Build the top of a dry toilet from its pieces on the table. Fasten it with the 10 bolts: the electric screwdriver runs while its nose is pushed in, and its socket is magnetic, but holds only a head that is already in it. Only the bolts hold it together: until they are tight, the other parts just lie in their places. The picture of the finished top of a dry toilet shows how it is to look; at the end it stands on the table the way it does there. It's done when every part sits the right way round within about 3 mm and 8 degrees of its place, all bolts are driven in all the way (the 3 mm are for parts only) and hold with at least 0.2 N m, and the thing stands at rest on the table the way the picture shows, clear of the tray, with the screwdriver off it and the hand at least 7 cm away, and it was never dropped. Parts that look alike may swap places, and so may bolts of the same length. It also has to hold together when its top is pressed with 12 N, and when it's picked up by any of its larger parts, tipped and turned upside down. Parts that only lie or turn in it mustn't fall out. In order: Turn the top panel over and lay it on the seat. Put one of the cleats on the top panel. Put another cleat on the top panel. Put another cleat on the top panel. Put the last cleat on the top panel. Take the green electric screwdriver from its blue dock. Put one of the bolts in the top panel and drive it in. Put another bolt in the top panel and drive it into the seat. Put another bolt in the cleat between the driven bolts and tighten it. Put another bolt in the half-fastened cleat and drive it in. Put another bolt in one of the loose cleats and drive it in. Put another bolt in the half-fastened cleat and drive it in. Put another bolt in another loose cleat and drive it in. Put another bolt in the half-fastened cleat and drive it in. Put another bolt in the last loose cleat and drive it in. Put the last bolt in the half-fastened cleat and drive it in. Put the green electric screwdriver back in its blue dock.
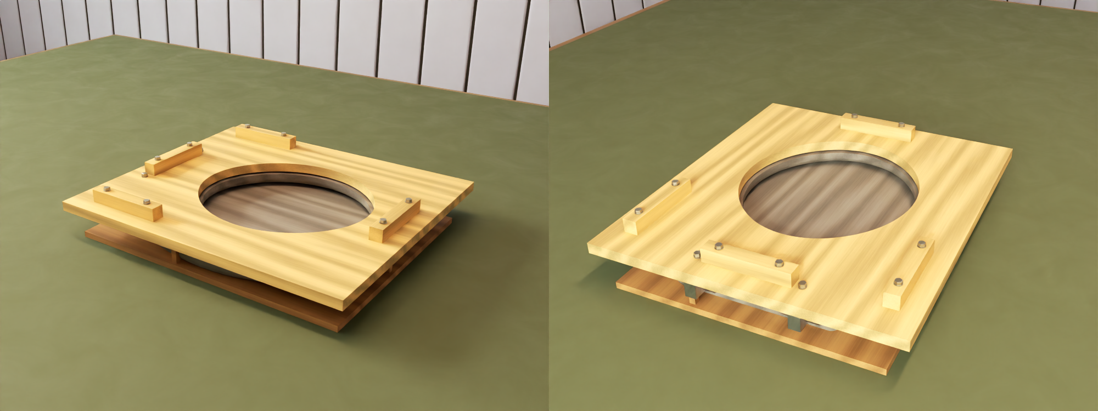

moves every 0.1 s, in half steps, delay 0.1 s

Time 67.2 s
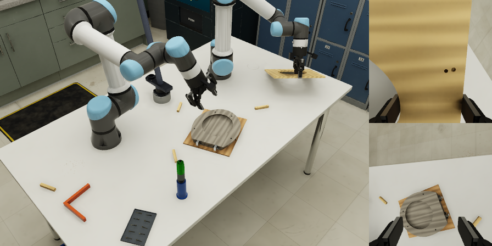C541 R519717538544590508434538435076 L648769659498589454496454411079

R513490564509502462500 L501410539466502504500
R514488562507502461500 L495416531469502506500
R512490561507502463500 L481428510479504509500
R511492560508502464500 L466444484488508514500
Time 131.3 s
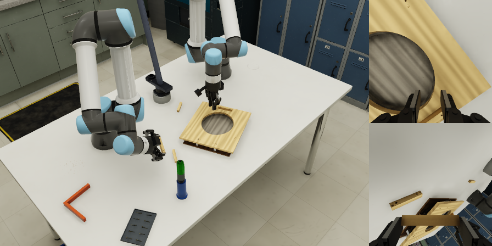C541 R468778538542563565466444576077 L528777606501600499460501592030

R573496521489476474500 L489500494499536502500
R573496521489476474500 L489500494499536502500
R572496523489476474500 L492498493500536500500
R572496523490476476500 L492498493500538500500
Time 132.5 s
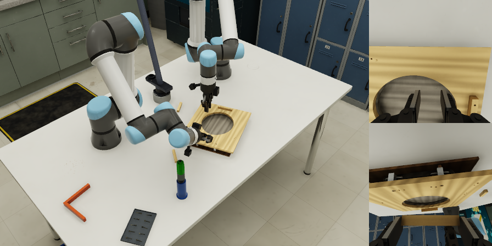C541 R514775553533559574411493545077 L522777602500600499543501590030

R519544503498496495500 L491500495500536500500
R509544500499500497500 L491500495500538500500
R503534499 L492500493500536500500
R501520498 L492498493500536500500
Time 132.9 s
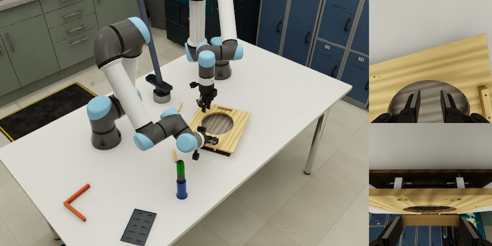C541 R519784555533558575408500540077 L520777601500600499569501572030

L489498494500538500500
L489500494500538500500
L491502495500538500500
L491502495500536500500
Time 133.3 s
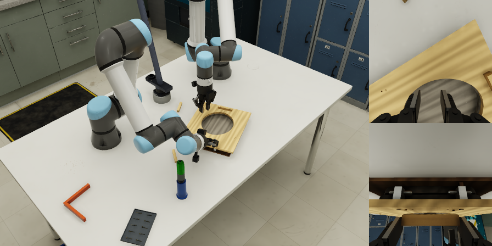C541 R519786554533558575409500541077 L518777599500600499586500550030

L489502494499536502500
L492502493499534502500
L492500493500532500500
L495500497500522500500
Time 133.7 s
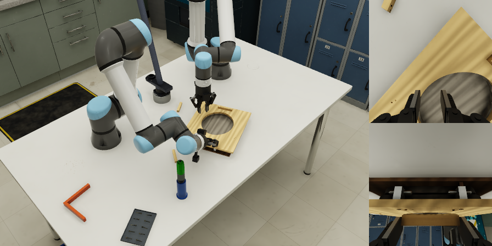C541 R519786554533558575409500541077 L516778598500600499597501525030

hold
hold
hold
hold
hold
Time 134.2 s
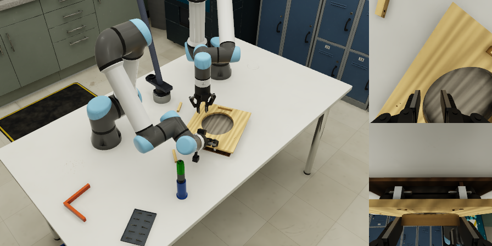C541 R519786554533558575409500541077 L515778598500600499598501519030

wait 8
R500504500
R501508498
R501510498
R501510498
R500506500
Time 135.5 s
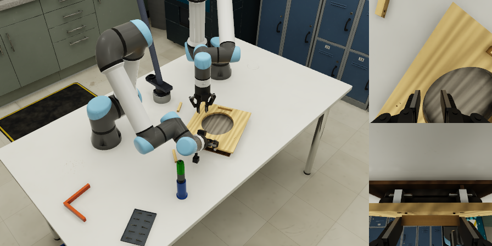C541 R519787554533558575409500541077 L515778598500600499598501519030

R500502500500500500514
hold
L498500499
hold
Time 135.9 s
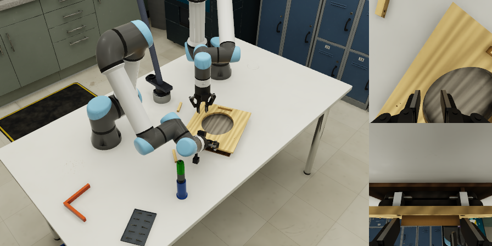C541 R519788554533558575409500541085 L515778598500600499598501519030

L500500500
hold
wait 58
R500496500
R500484500
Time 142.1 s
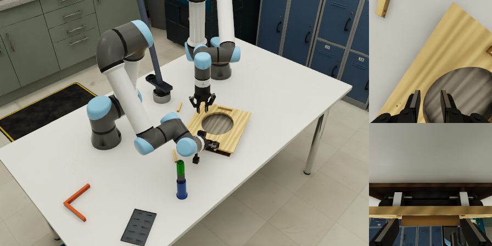C541 R519788554533558575409500541085 L515778598500600499598501519030

R499470502498498499500
R495458504496496498500
R489458508494492494460
R475472514491482488460
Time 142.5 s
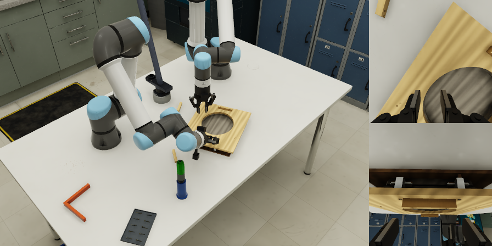C541 R518780555532559574408503538081 L515778598500600499598501519030

R463486519486474483460
R459492521484472483479
R459494521483472482500
R460494524483472482500
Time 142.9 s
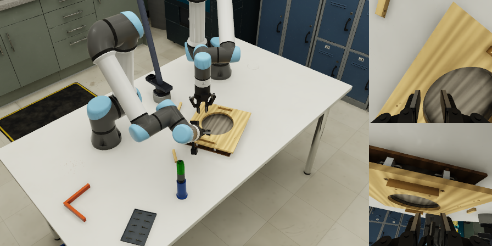C541 R510777559526564573403519518030 L515778598500600499598501519030

R461494522483472482500
R462494520483472482500
R460494519483472482500
R458494518482470483500
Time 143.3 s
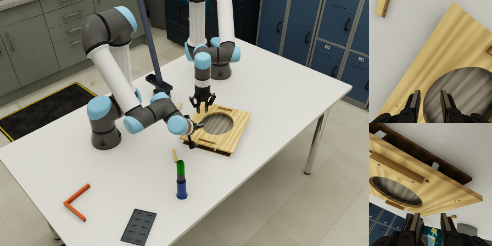C541 R502776563522569569405532498030 L515778598500600499598501519030

R458494518482470483500
R460494519483472482500
R459496521483472482500
R459494521483472484500
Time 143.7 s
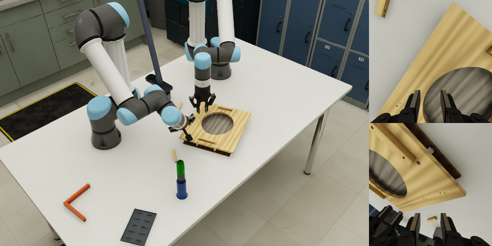C541 R493775567518575564414543473030 L515778598500600499598501519030

R460492519483472484500
R459494521483472482500
R461496522483472482500
R461498522483472482500
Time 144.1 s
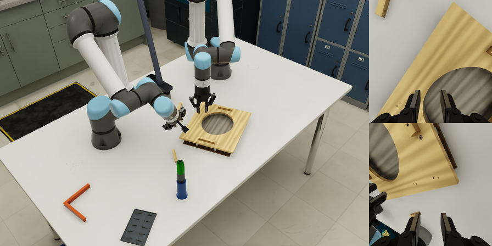C541 R483774573516581556431550448030 L515778598500600499598501519030

R462496520483472482500
R460494519482472483500
R460494519483472484500
R464494521483470484500
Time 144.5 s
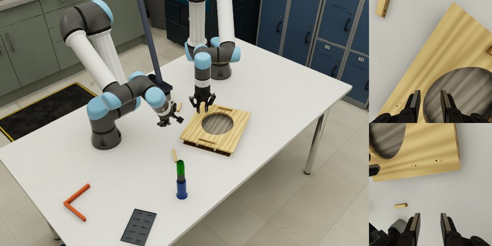C541 R474773577516586549451550429030 L515778598500600499598501519030

R469496524483470484500
R472498523485468485500
R474502522486468488500
R477500522487468491500
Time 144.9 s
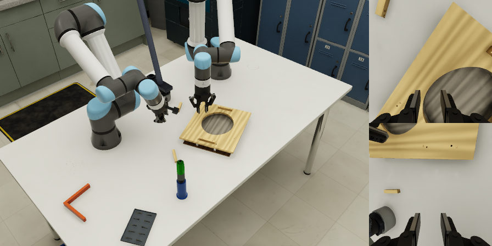C541 R468772582516589543475545414030 L515778598500600499598501519030

R481500522489466492500
R488500523488464493500
R491502525489464494500
R492504523489464494500
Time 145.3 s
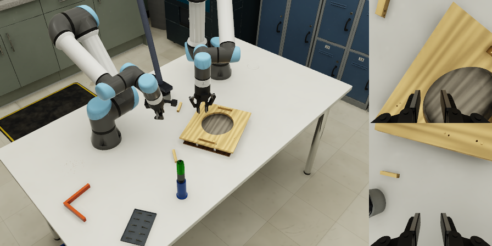C541 R465772587510592538501538407030 L515778598500600499598501519030

R493506521488466496500
R493504521488464496500
R494504524491464495500 L497500496
R492506523491464495500 L491500486
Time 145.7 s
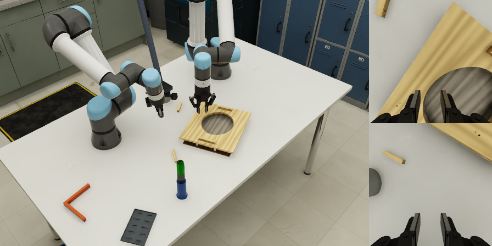C541 R463773591505594533524531408030 L515777598500600499598501519030

R492506523488464496500 L482498470
R493506521488466496500 L469498447
R494506524489466494500 L459498428
R496506525489464494500 L452498417
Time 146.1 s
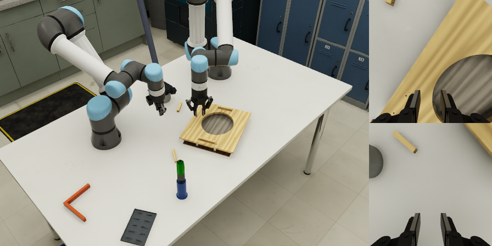C541 R462775596500597526549523416030 L510777589500600499598500519030

R497504523489464494500 L448498415
R495504522489464494500 L448502415
R493506521490464497500 L447506417
R494508524490466497500 L448506420
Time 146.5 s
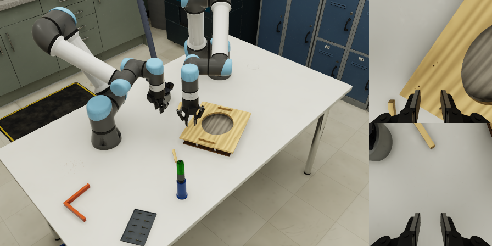C541 R461776601498598517571514431030 L499777571500600500598500519030

R494508524489466494500 L451502419
R494506524489464494500 L452500417
R495506522489464494500 L452502417
R495506522489464494500 L451506422
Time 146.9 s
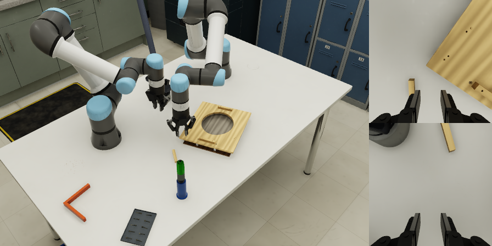C541 R459777606498600507589505455030 L487777551500600499598500519030

R492508523491464495500 L456514433
R493508521491468495500 L473528458
R496506516493474496500 L487538482
R497502510496486498500 L497538496
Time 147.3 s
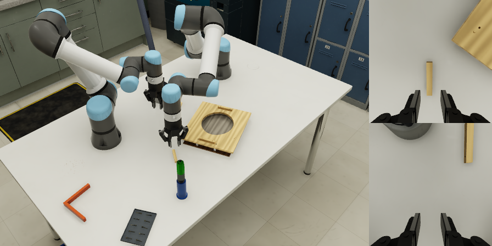C541 R458779611500600500597500477030 L481783541500600500598500519030

L499526502
L499514502
hold
hold
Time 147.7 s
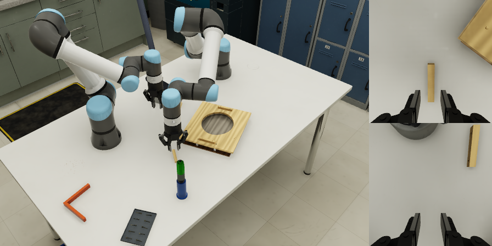C541 R458779611500600500598500478030 L481786541500600499598501519030

hold
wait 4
L500500500500500500494
L500508500
L500516500
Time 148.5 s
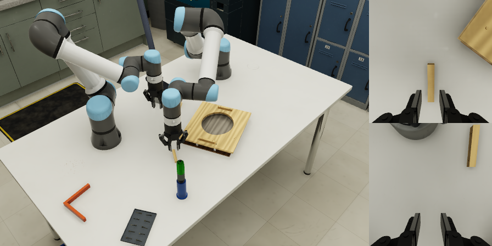C541 R458779611500600500598500478030 L481787541499600499598501519024

L500528500
L500534500
L499538502
L497532501500500500500
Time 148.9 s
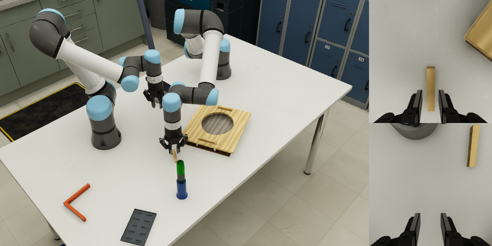C541 R458779611500600500598500478030 L481794541499600499598501519024

L499524502
L502514501
hold
L500502500
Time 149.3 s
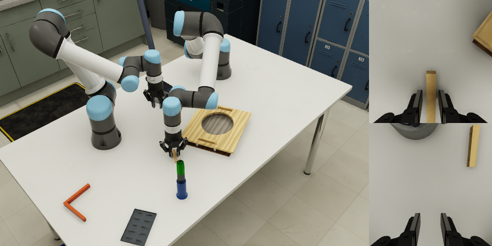C541 R458779611500600500598500478030 L481798541500600499598501519024

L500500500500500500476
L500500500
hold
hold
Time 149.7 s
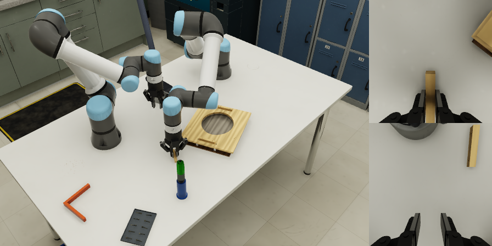C541 R458779611500600500598500478030 L481797541499600499598501519012

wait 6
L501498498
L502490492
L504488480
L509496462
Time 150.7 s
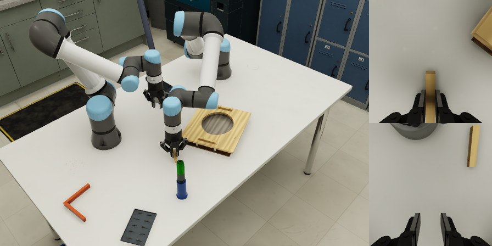C541 R458779611500600500598500478030 L481796540500600499598501519012

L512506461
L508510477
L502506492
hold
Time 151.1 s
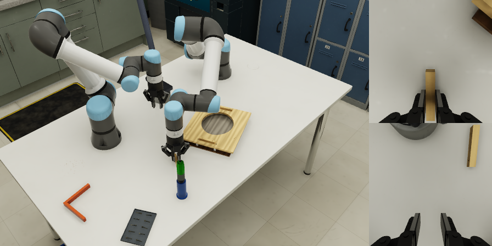C541 R458779611500600500598500478030 L483797534500600500598501519013

hold
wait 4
L500502500500500500518
hold
hold
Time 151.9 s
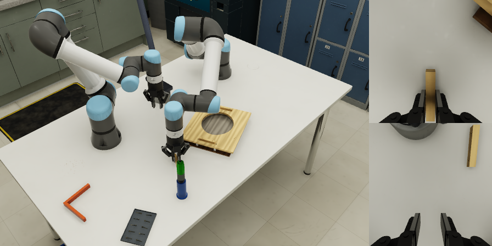C541 R458779611500600500598500478030 L483797534499600500598501519026

hold
L500498500
L500490500
L499478502500500500540
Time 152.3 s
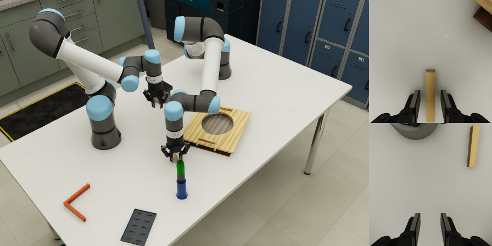C541 R458779611500600500598500478030 L483797534499600499598501519031

L499474502501492503540
L502478501503482506540
L504486500508474511529
L504488502509468512500
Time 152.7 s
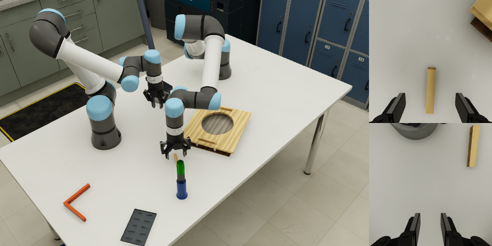C541 R458779611500600500598500478030 L483792534496600501596503528078

L502490501509466512500
L502490501509466514500
L504490500509466514500
L504488502509466512500
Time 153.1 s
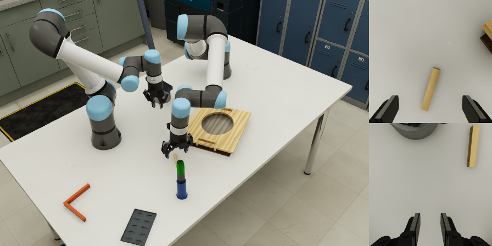C541 R458779611500600500598500478030 L483790534487599505587509549086

L504488502509466512500
L506490501509468514500
L506490501509468514500
L504490502509466514500
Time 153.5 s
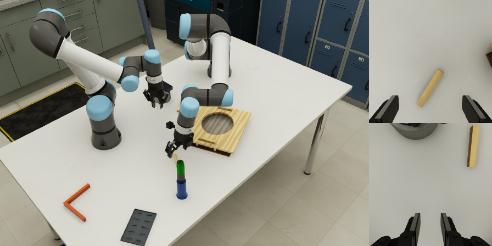C541 R458779611500600500598500478030 L485788535475597507569513572086

L504490500509466514500
L504490500509468514500
L504490500509468512500
L504490500509466512500
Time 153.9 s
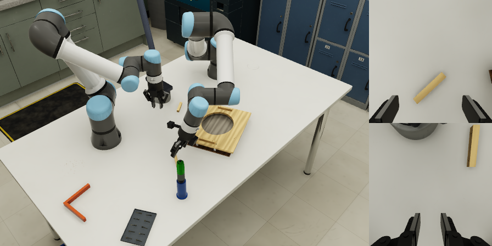C541 R458779611500600500598500478030 L485786535465594505550514586086

L504490500509466514500
L504488500507466513500
L505488498507466513500
L505490498509466514500
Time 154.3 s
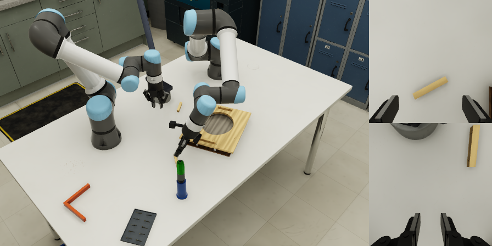C541 R458779611500600500598500478030 L486783535456590501525511596086

L504490500509466514500
L504488500509468514500
L504492500509468512500
L504498500508470511500
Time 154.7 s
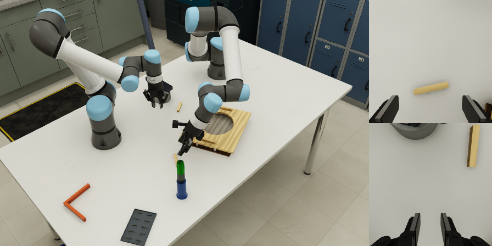C541 R458779611500600500598500478030 L488781535447585493496505600086

L500512500504478509500
L496530498503486506500
L492538498
L491532495
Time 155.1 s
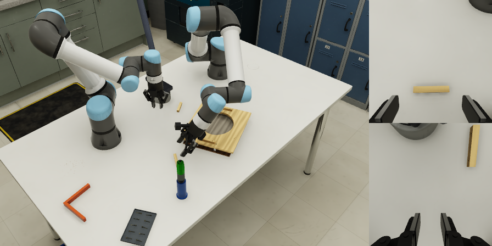C541 R458779611500600500598500478030 L487785535444582489481501598086

L495520497
hold
hold
hold
